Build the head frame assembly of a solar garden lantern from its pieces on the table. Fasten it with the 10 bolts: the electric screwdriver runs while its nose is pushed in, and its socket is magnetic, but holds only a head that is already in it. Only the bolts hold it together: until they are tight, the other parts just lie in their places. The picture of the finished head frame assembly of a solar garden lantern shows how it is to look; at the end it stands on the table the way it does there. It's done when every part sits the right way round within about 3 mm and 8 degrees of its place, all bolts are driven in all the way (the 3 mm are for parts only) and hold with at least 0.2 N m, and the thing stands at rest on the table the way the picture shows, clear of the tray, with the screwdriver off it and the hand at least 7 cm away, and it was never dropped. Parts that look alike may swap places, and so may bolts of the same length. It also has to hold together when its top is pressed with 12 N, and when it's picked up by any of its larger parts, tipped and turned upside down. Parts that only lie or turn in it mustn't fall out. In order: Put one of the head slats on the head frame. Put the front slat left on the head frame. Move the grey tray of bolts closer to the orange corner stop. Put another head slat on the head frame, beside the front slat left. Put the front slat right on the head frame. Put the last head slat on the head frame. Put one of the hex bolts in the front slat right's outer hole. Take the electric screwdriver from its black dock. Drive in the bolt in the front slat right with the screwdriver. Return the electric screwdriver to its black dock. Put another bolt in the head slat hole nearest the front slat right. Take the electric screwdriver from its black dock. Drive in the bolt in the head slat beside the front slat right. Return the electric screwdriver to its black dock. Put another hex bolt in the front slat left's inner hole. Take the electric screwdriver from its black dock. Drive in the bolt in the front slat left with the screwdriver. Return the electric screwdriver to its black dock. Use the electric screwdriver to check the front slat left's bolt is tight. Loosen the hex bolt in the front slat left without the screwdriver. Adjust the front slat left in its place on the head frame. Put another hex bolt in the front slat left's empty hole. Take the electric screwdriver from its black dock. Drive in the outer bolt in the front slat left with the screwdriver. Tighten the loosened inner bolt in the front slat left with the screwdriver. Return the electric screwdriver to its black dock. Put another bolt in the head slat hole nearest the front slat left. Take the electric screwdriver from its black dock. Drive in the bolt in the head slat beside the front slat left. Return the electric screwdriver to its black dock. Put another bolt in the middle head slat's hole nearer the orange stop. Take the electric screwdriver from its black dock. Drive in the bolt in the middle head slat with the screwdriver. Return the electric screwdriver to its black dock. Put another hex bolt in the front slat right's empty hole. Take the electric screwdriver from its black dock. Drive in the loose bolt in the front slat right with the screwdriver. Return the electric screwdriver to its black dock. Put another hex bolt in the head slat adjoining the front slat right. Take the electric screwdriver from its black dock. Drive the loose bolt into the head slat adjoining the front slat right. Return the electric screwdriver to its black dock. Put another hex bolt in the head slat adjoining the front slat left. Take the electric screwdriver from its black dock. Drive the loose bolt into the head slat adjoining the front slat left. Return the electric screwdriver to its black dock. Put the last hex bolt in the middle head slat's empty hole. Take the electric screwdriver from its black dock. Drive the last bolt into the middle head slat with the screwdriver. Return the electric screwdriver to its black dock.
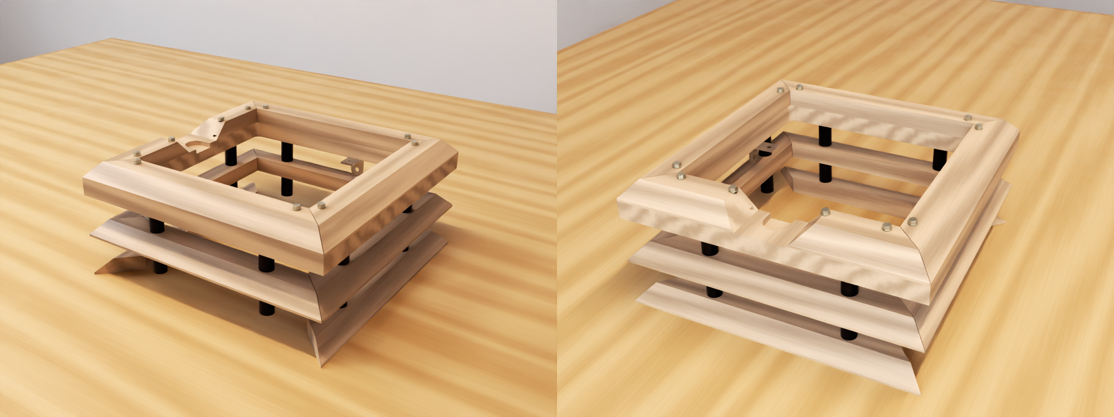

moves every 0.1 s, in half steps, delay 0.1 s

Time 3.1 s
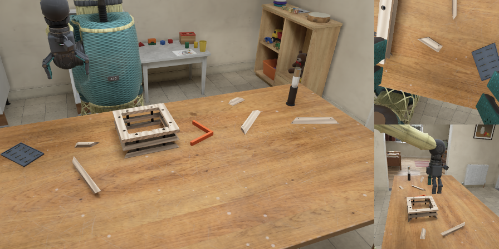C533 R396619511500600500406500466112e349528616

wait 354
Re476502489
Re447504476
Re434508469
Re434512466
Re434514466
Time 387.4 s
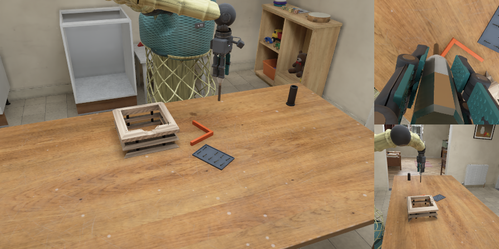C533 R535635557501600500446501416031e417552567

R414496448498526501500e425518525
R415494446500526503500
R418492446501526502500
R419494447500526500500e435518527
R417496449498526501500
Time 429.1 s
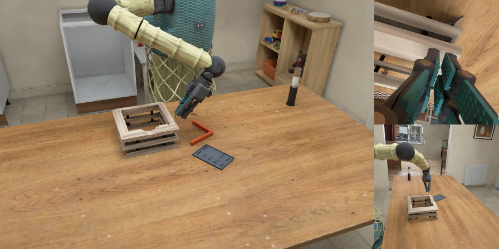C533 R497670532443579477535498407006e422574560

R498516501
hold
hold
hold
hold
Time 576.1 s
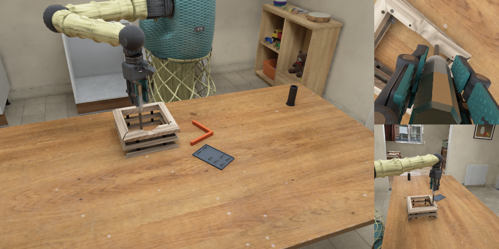C533 R456644514503600500428503430031e363591592

R503498500501474502500
R501498502501480502500
hold
hold
R501498502
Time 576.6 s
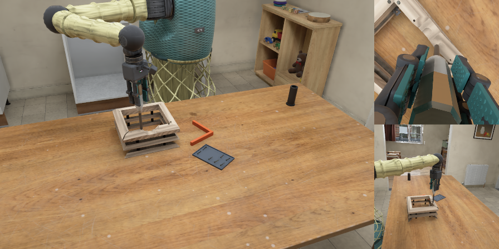C533 R456644514503600501441503420031e364592592

hold
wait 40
R501500502
R501502502
R501504502
hold
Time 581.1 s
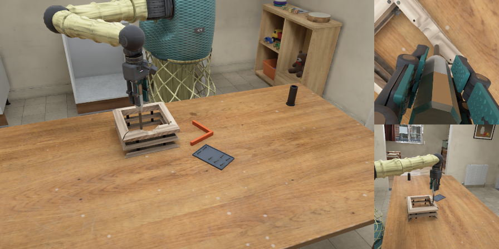C533 R456644514503600501441503420031e364592592

R501504502
R501504502
R501506502
hold
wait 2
R501504502
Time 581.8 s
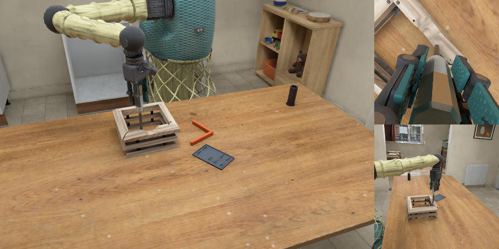C533 R456645514503600501441503420031e364592591

hold
R501506502
hold
hold
hold
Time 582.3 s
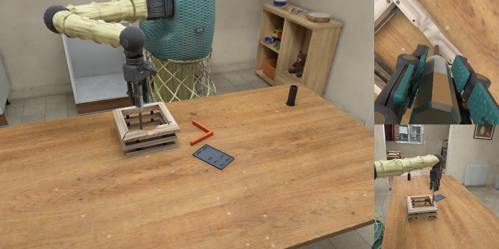C533 R457645514502600501441502419031e364592591

R501506502
hold
hold
R501506502
hold
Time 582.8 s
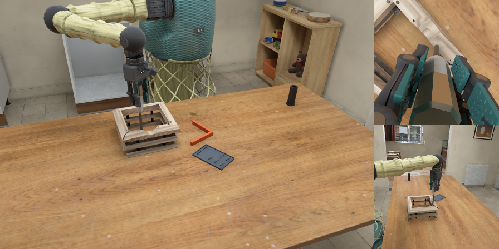C533 R457645514502600501441502420031e364592591

hold
hold
R501508502
hold
hold
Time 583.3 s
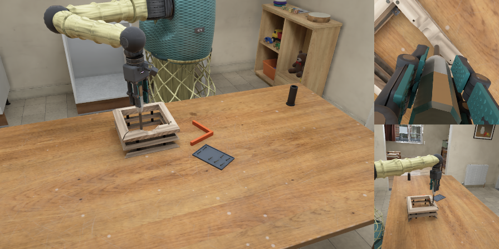C533 R457645514502600501441502420031e364592591

hold
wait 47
R501508502502490499500
R501508502502474499500
R501508502500464500500
R501506502500462500500
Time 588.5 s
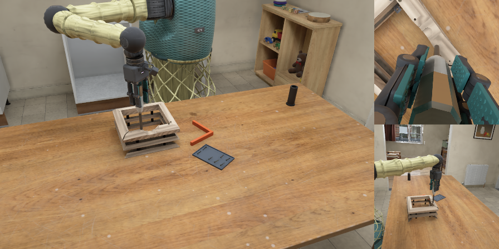C533 R457646514502600501448502415031e364592591

R500506503500462500500
R500508503502462499500
R498508501502462499500
R501508502501462502500
R501506502501462502500e503508497
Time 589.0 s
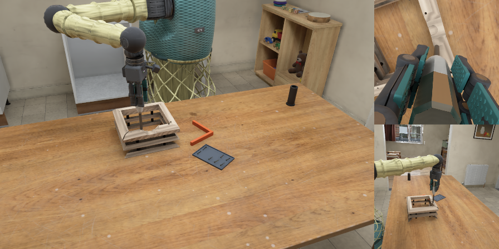C533 R457646514502600502480502402031e364591591

R500506503501462502500
R498508501502472499500
hold
hold
hold
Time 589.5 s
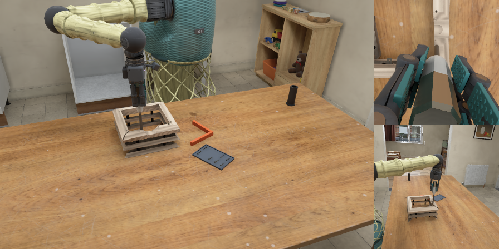C533 R457646514502600502506502400031e365592591

hold
hold
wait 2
R500506503
R500500503
R500496503501500502500
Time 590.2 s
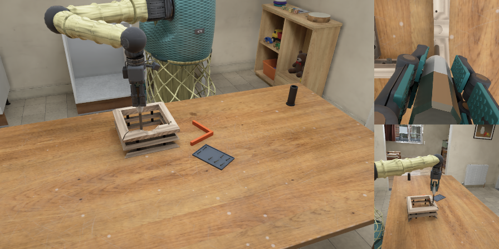C533 R457645514501600502506502400031e365592591

R500498503
R500500503
hold
hold
hold
hold
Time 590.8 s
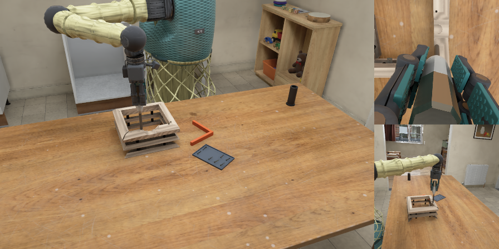C533 R457645514501600502506502400031e364592591

hold
R500500503501476502500
R500500503501434502500
R500500503501404502500
R500500503501394502500e505504496
R500500503500394503500
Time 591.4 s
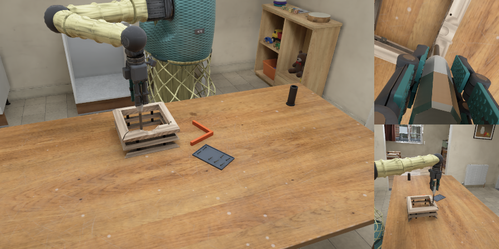C533 R457645514501600502555502416031e365591591

R498500504500394503500
R497500503500394503500
R497500503500394503500e500504500
R498500501500404503500
R497500500500442503500
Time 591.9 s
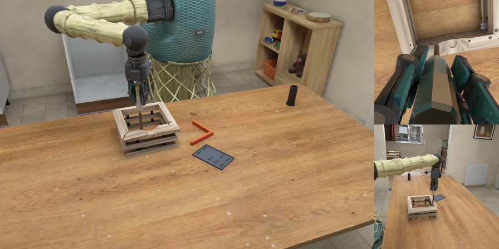C533 R457645515498600501600502499031e365592591

hold
hold
hold
hold
hold
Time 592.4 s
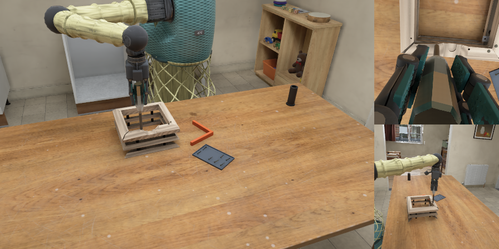C533 R457645515499600501599501516031e365592591

hold
hold
hold
hold
hold
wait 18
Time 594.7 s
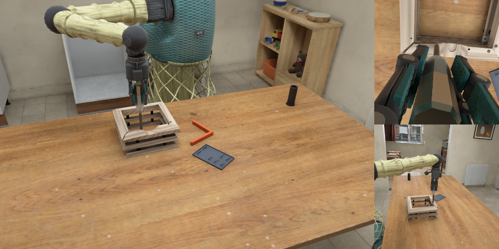C533 R457645515499600501599501516031e365592591

hold
hold
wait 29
R500496500
R498492501
R498488501
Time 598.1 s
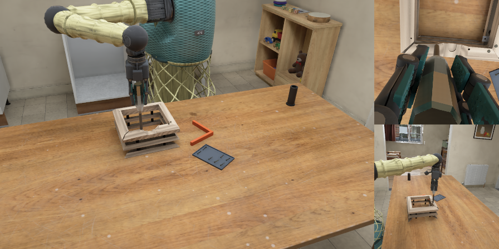C533 R457645515498600501599501516031e365592591

R498482501
R501472502
R504466502
R509468505500502500500
R516468510500504500500
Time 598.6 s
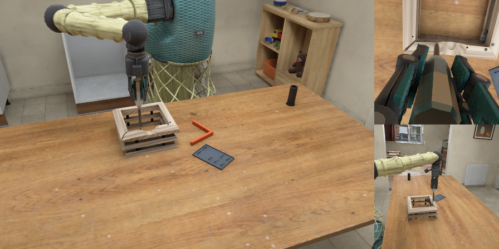C533 R456639515497600500599503515031e365591591

R529476517500508500500
R540486524500512500500
R553496534500516500500
R564498541500518500500e522496482
R576498546500522500500
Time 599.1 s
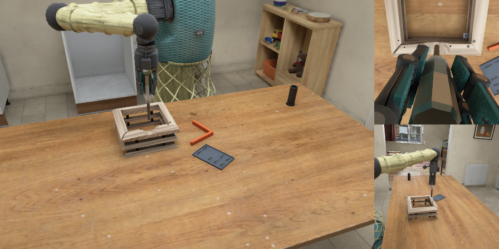C533 R466636521497600501600503504031e368588588

R586498552500526500500
R590498554499526498500e539488469
R590498554499526498500
R588498552502526499500
R587500550502526499500e553488467
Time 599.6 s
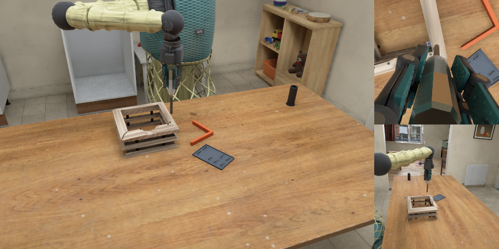C533 R489636535498600500598502481031e378585581

R589496549499528498500
R591496552500528500500
R593494551500526500500e568484466
R593498551499526498500
R590500551499526498500
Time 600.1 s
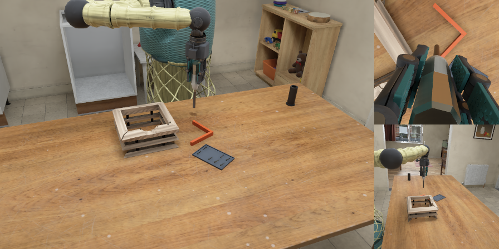C533 R513636548498600501590502457031e394581571

R588498552502526499500e574484471
R587498553502526499500
R586496552499526498500e577486474
R587494550499526498500
R590498551500526500500e586484479
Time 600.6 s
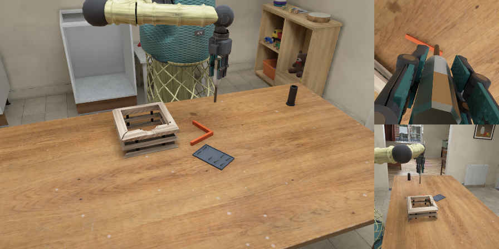C533 R537636561499600501577501436031e415576564

R590500551500528500500
R588498552500528497500e588486488
R587494553500526497500
R587496553499526498500e593486494
R590496554500526500500
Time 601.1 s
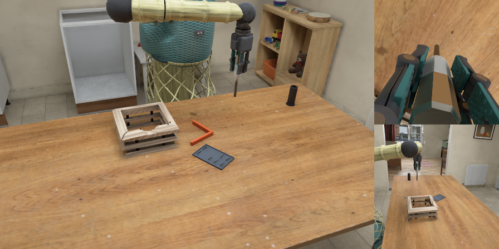C533 R560636575499600501558501419031e439571560

R591498552502526499500e595488500
R591496552500526497500
R591498552499526498500e597488509
R590496551499526498500
R589496549500528500500e593492517
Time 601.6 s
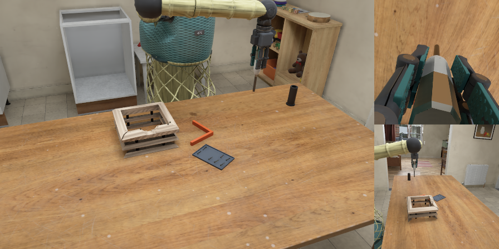C533 R585636589500600501537501407031e466568560

R587496550500528500500
R586498552500526497500e590492522
R588496552500526497500
R589498549499526498500e591496529
R587498548499526498500
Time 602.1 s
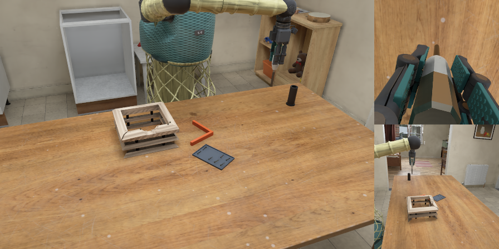C533 R609636602500600502512502401031e492565566

R586498549500526497500e584498537
R581498550500526497500
R580500551499524498500e580500541
R573498546499522498500
R563500539500520500500
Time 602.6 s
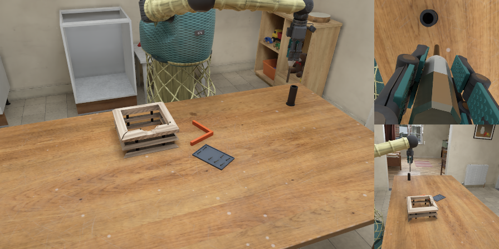C533 R631636616501600501489501401031e515564577

R551502531502516499500e548506531
R542508523500512497500
R526524513
R511540504499502498500e514522501
R501560502500502500500
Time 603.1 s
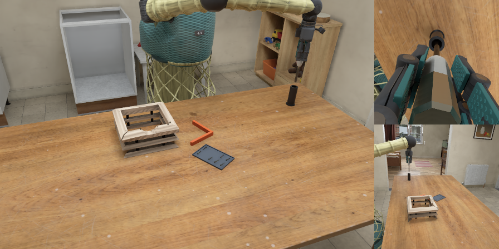C533 R642641622501600501477501403031e528566585

R497572500e507538492
R497574500
R500568503e506536495
R500558503
R498552501
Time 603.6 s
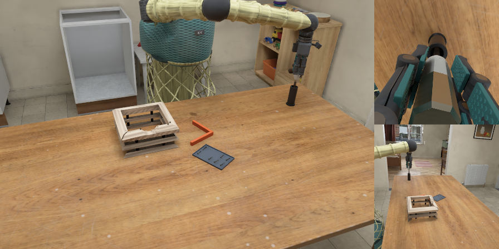C533 R642659622501600501477502403031e530575583

R498544501e503524497
R498536501
R498524501
R500514500
R500506500
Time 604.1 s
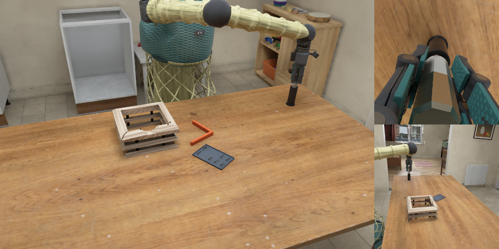C533 R642670622501600501477502403031e532581583

R500502500
hold
hold
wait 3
R498500501500500500519
hold
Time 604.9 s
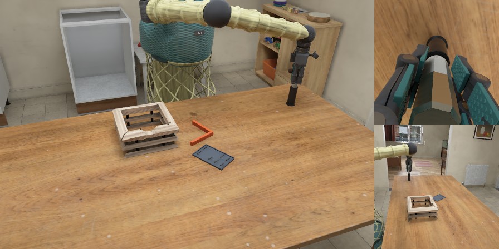C533 R642671622501600501477501403032e532582583

hold
hold
hold
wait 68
R500494500
R500486500
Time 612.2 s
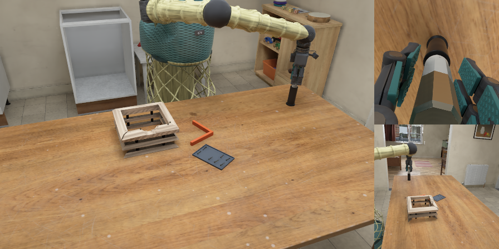C533 R642671622501600501477501403051e532581583

R501472502e496490498
R501454502
R501436502e491468502
R501418502
R499412498500500500500e487458503
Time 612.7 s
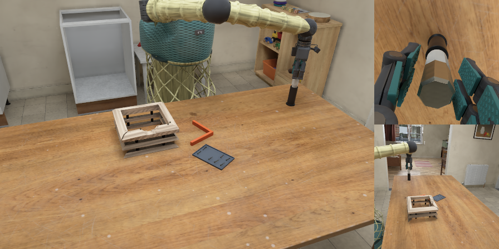C533 R642661622501600501477502403051e531577583

R496414495500502500503
R479432486500506500503e471464490
R457450473500510500497
R439476462501514502500e440480467
R429498457501518502500
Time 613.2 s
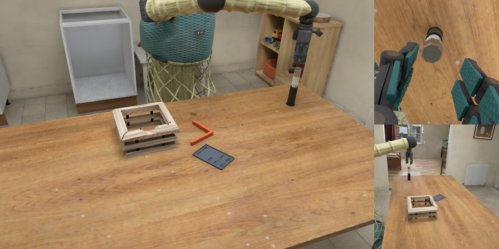C533 R638641620502600501473501404053e524565581

R424512454501522502500e426494460
R417514451501524502500
R413514450501524502500e415498461
R413514447500524500497
R413514447501522502500e412500468
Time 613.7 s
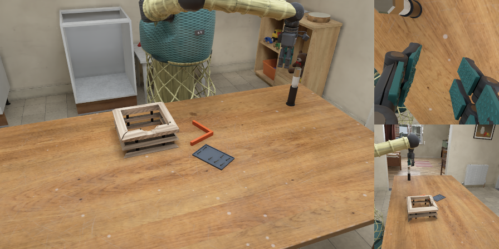C533 R617643607502600501454502411048e503563571

R413512447500522503500e412500471
R412512448500524503500
R412510448501524502500e408496479
R413508450501524502500e408502482
R414514451501524502503
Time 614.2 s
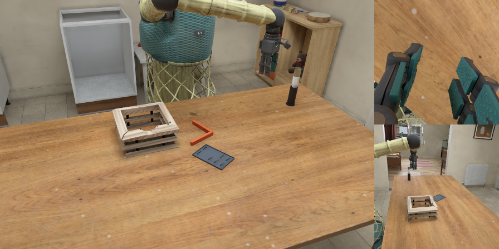C533 R591647592502600501434502425045e473562563

R416514450500524503500e413504488
R414514451500522503493
R414514451500522500500e408506495
R413512450500524500493e406510499
R410512446500524503500
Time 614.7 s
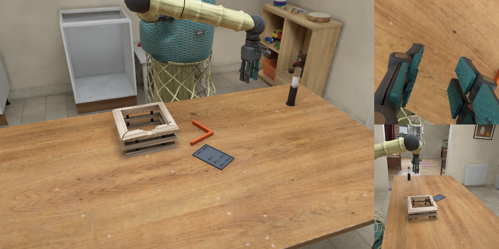C533 R570650580502600501421502439042e453563561

R412512445500524503500e411510505
R415514446501524502500
R416516447500524500500e415516510
R417516449498524501503
R417514449500522503497e422518514
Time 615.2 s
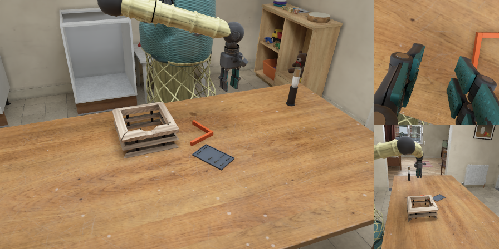C533 R546654565502600501409502459041e429566563

R417512449500524503500
R414512448500524500500e420518521
R412510448500524500500
R410510449500524503500e423520526
R416510450500524503500
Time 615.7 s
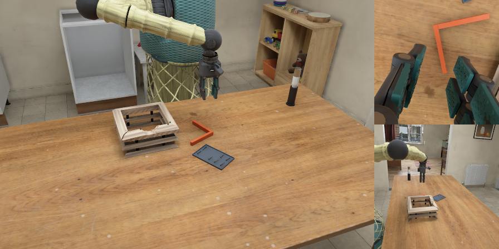C533 R523658551502600501402502480038e407571568

R419514450498522501497
R419512450498522501500e437522528
R414510451498524501500
R412512448500524500500
R410512446500524500500e444522530
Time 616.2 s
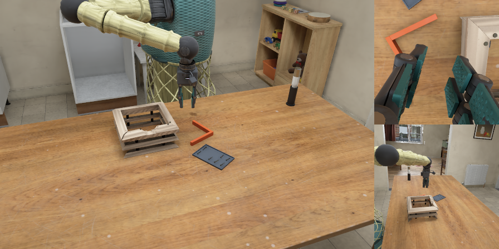C533 R500661537501600500400501501035e388577576

R414516448500524503500
R416516450500524503497
R416514450498524501500e457524527
R416514450498522501500
R418516453498522501500
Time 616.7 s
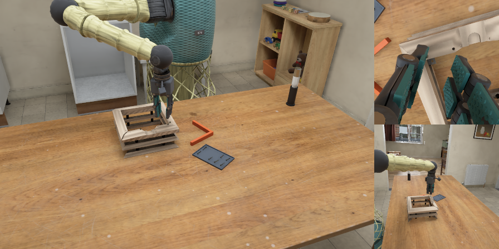C533 R476665523501600501403501524032e375582584

R426514457498520501500
R439510462498518501500e478516518
R449508469498514501503
R461514477501510502500
R477520485500506500500
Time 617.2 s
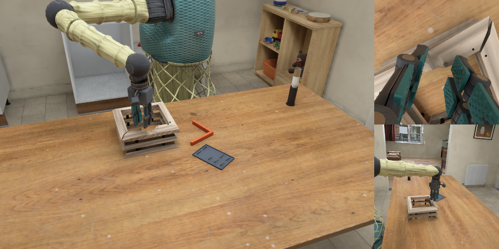C533 R457669512501600500408501540033e368587589

R491522492498504501496
R499518498
R501508502
hold
hold
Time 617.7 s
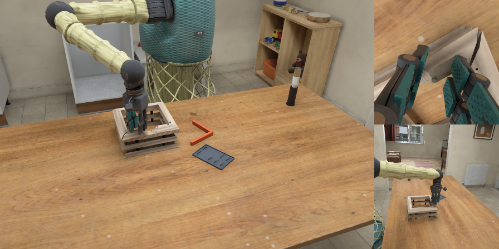C533 R454674510500600500410500543031e368588589

R501500502
hold
hold
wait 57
R501498502500500500497
R501498502500496500507
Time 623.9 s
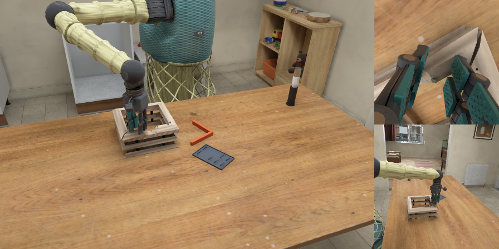C533 R454674510500600500410500543031e368588589

R503500500500490500494
R503502500500480500500
R503502500500472500494
R504502499500470500500
R504502499500470500496
